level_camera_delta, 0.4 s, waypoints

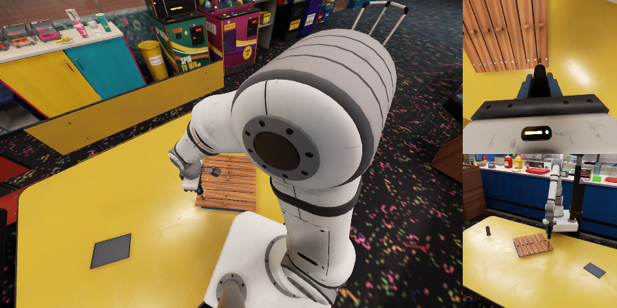R -134 587 254, 0 100 0, -8 0 -100, 29. Base. Head 22 55. Camera 785, 0 82 57, 100 0 0

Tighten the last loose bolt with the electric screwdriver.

R500485489500500500471 B500500500 E500500
